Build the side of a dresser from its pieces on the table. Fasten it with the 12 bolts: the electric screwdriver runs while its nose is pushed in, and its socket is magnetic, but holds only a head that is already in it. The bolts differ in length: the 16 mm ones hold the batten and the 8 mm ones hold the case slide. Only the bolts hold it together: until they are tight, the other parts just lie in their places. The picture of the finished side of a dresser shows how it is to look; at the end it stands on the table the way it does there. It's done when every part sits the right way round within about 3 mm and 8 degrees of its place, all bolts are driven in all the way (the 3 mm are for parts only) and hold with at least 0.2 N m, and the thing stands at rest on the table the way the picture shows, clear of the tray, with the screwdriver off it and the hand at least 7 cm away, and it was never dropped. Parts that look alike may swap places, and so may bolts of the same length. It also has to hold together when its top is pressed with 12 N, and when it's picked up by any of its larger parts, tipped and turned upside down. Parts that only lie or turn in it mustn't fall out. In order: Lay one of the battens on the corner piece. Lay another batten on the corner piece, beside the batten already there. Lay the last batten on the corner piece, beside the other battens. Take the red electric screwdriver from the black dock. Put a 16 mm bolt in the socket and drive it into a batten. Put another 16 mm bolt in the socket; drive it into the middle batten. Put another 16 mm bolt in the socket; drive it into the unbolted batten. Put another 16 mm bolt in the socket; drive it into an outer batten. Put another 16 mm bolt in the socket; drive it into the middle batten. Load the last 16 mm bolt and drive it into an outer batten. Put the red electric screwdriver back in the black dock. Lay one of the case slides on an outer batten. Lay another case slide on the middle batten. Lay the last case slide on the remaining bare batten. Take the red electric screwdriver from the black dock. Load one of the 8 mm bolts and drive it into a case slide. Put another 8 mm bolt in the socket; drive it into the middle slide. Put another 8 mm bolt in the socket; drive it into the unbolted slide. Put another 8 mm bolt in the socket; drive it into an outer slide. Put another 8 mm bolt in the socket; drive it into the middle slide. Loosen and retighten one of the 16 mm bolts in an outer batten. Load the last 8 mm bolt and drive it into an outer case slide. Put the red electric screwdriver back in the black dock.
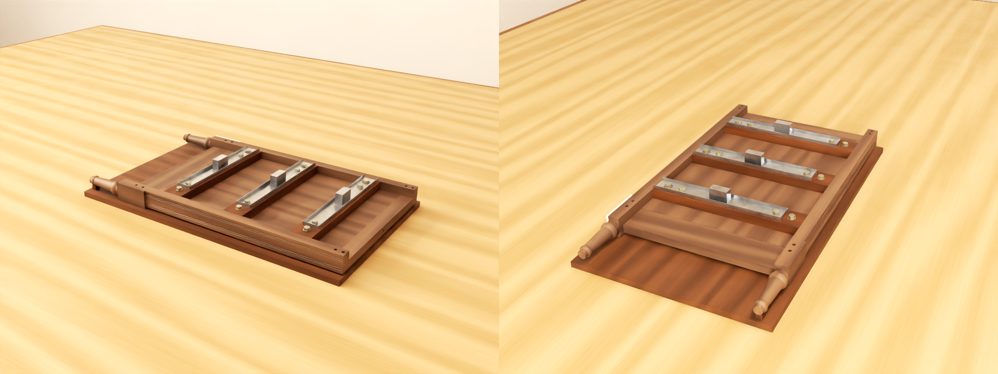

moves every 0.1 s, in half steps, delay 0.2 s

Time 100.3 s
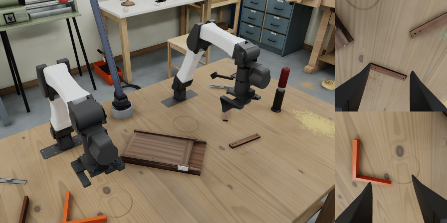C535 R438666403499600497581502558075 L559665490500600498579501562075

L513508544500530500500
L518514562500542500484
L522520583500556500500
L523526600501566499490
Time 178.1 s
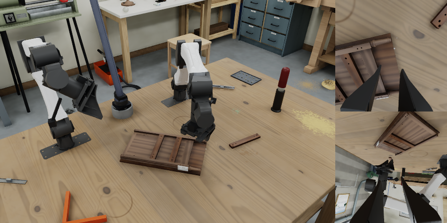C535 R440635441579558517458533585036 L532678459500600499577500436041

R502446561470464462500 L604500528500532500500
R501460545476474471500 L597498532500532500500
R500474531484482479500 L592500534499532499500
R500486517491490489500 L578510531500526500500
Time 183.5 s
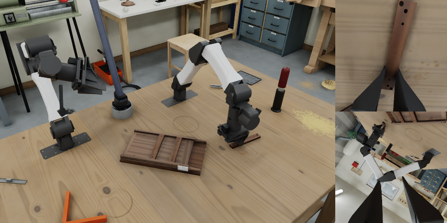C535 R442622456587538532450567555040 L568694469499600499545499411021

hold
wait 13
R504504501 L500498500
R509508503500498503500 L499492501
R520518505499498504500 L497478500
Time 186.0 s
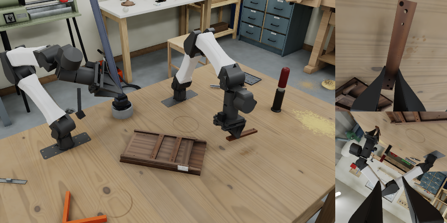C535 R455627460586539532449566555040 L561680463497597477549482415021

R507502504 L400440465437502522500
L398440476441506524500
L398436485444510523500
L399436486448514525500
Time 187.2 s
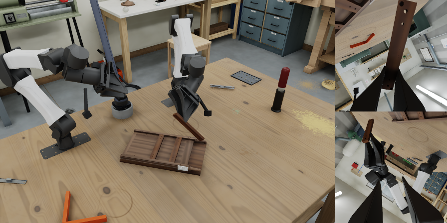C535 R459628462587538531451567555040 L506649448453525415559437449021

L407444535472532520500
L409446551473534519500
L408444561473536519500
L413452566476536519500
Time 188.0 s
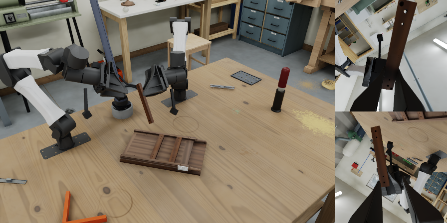C535 R459628462587538531451567555040 L471629463420483443553434446021

hold
L497498506
hold
hold
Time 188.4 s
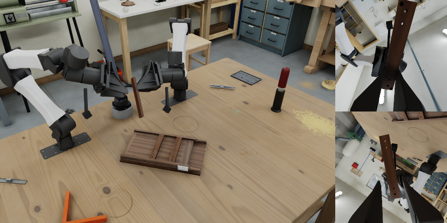C535 R459628462587538531451567555040 L466627469416478451550433445021

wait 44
R504502499
R508504497501500501503
R514508500
R521512504503500500493
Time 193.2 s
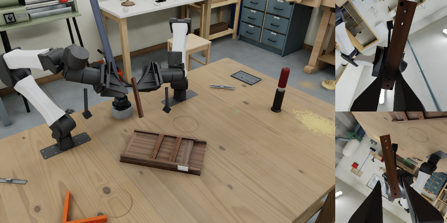C535 R459629462587538531451567555040 L466628469416478451550433445021

R528514505
R533516507500500500494
R531516508501500501500
R527516509
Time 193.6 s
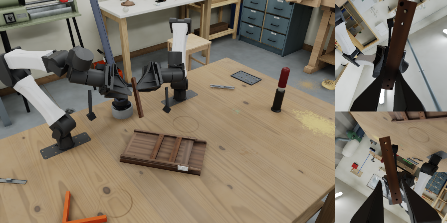C535 R463631462587538532450566556036 L466628469416478451550433445021

R520512508
R514508505
R509504503
R506502500
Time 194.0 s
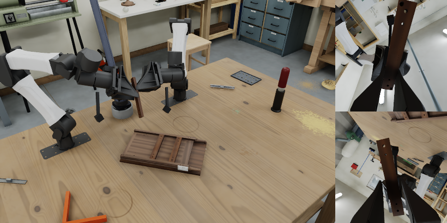C535 R468633464586538533450565557035 L466628469416478451550433445021

hold
R501500499500500500494
hold
R500500500500500500494
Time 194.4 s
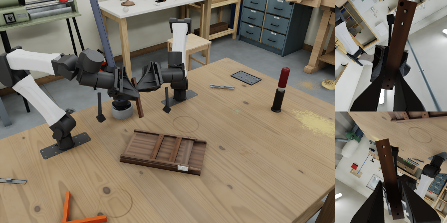C535 R469634464586538533450565557035 L466628469416478451550433445021

hold
hold
hold
R501500501500500500494
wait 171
R501500499500500500514
R501500499500500500506
hold
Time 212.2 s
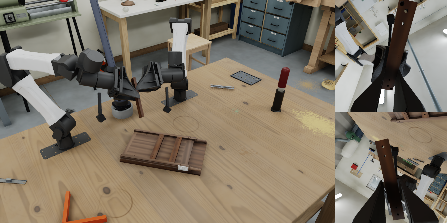C535 R469634464586538533450565557031 L466628469416478451550433445021

R501500499
R503502494500500497500
R503506491
R503508491
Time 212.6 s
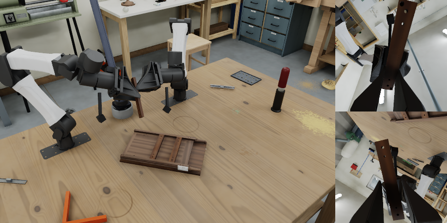C535 R469634464586539533449565557037 L466628469416478451550433445021

hold
R501502499
R501502499500498500494
hold
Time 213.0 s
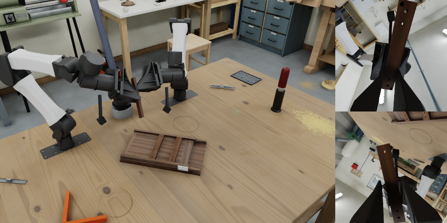C535 R469635463587538533450565557037 L466628469416478451550433445021

R500498500500498497494
hold
R500498500499500499494
hold
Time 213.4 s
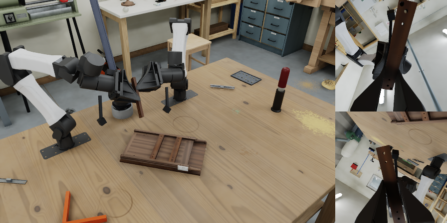C535 R469636463586538533450565557025 L466628469416478451550433445021

R501500499500502500494
hold
hold
hold
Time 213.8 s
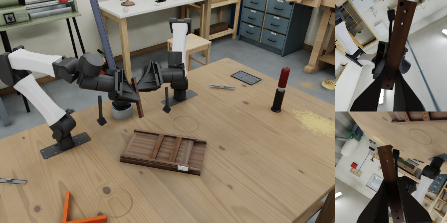C535 R469636463586538533450566556021 L466628469416477450551434445021

R501498499500500500494
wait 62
R500500500
hold
hold
L499498501499502499514
L499498501499502499513
hold
hold
L500500503
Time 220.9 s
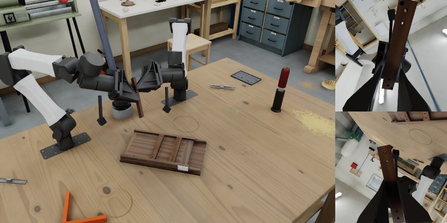C535 R469636463586538533450566556021 L466627469416477451550434444034

L504500504
L510504507
L523506511500498500500
L540510514501494501500
R500500500501502501500 L565512513503488503500
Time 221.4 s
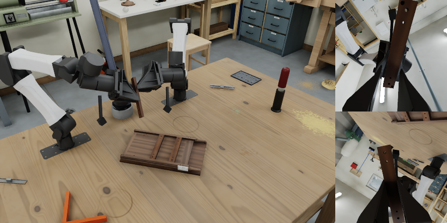C535 R469636463586538533450566556021 L467628470415478452550433444034

R500504500506504503500 L588514510507482504500
R497516500516508512500 L606512505510472507500
R496530501530516524500 L613510501513464510500
R492548503547528540500 L615510500513460510500
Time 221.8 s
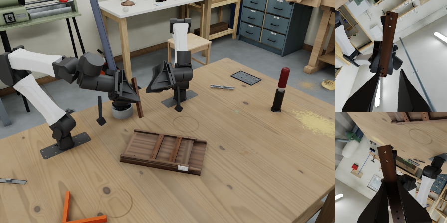C535 R469636463586538533450564558021 L481630472421478442557436448034

R487558502562540551500 L610510501513460513500
R486564503567548560500 L615510505513458515500
R486562509569552561500 L616510510513456515500
R486558509569558564500 L619510518513454515500
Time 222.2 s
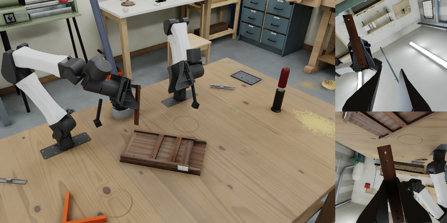C535 R467646463581550531452527584021 L502631472441478422573445460034

R487554513569564567500 L615512525512454517500
R490548516568568568500 L611514532509456517500
R493542518563572567500 L604514537507458515500
R496538516556572566500 L598516545506456517500
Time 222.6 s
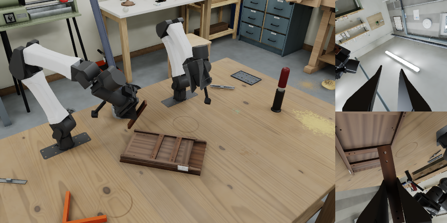C535 R465657465568568528489471595021 L524633475469479407588456481034

R497534511549572564500 L597522552506454520500
R503532511545574566500 L598526557506454520500
R506532511543580567500 L601528556503452520505
R509534506538582567500 L601528551502452518500
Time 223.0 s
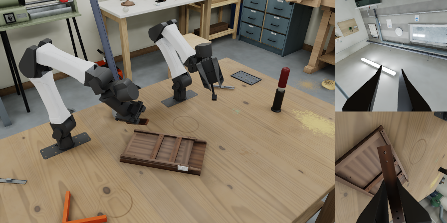C535 R464664468549583527549448570021 L543636484500481402594466506034

R510534501534582569500 L601526548500450520504
R508536497526578565500 L598526548499452518500
R507540496519574561500 L596526551499452518505
R504546496514562552500 L596530557500450517500
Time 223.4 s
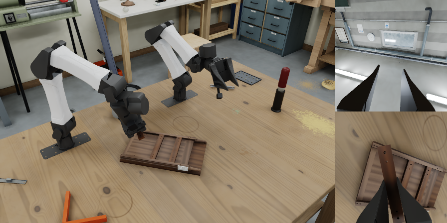C535 R466671469526592528593468519021 L562641493533484407591478536043

R503550494509548539500 L596530562499450516505
R500548497506530525500 L594534569499448516500
R500540500503516514500 L590534574499448516504
R500530500 L585536577497450514500
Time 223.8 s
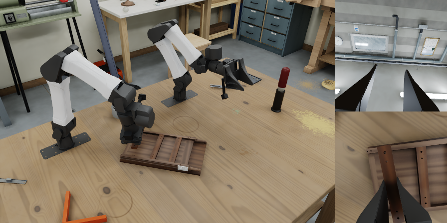C535 R466680469509595529598496480021 L580647504562489423576489563053

R500520500 L578536581497452514505
R500512500 L571536588497450514500
L568534591499450513504
L565532582499456510500
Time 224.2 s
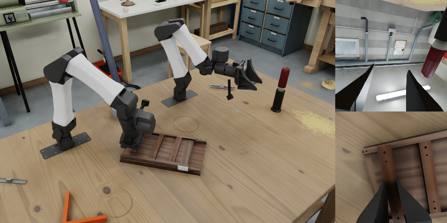C535 R466685469507595529597500476021 L596654518585496447553496585062

L562526566499464507500
L554518542499476504500
L547512521499486504500
L537506505499494501500
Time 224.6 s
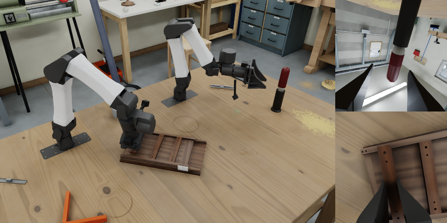C535 R466685469507595529597500476021 L608660532596502472528500596066

L525502497
L514502497
hold
hold
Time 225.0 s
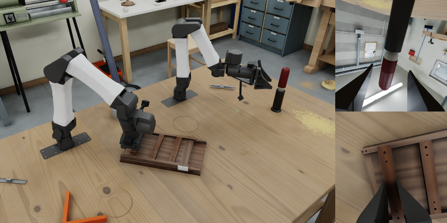C535 R466685469507595529597500476021 L614661533597503476524500597066

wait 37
R500506497
R498512493499498499500
R498512493
R498510493
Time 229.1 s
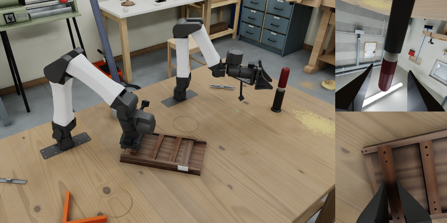C535 R466685469507595529597500476021 L615662533597503476524500597066

hold
R500504497
R500504497496500501500
R500506497494500503500
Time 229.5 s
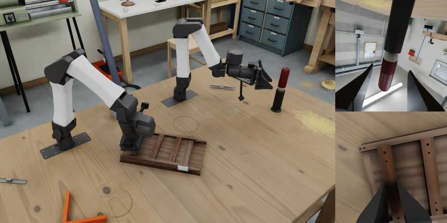C535 R466687467507595529597500477021 L615662533597503476524500597066

R499508496492500503500
R500510497490500502500
R499512499490500502500
R499512499
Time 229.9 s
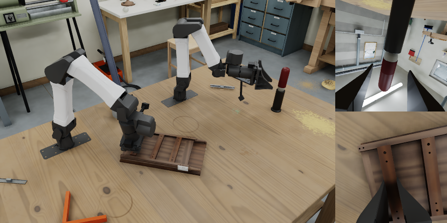C535 R466688468506596528597500477021 L615662533597503476524500597066

R500508497496500501500
R500506497
R503506497
R504506496496500501500
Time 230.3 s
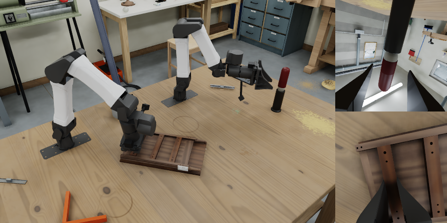C535 R466689468506597524597500477021 L615662533597503476524500597066

R501508493
R498510493493500502500
R497512494
R497512492
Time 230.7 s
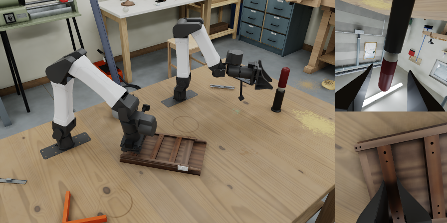C535 R466690468505597524597501477021 L615662533597503476524500597066

R499508496496500501500
R501502499499500501500
R501502499
R503502497497500500500
